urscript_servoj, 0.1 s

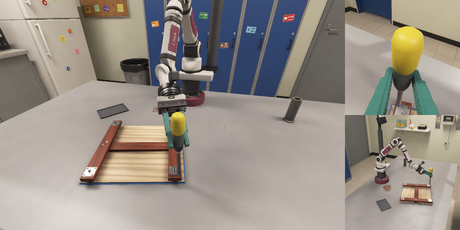R joints 2 39 112 124 43 13, 566 78 159, 78 39 -49, 44 -90 -1, 29. Camera 867 158 434, -81 -26 -52, -29 96 -2
servoj([0.0424, 0.6733, 1.9481, 2.1711, 0.7455, 0.2298])
rq_move(162)

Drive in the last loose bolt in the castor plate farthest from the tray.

servoj([0.0402, 0.6652, 1.9478, 2.1710, 0.7315, 0.2374])
rq_move(255)
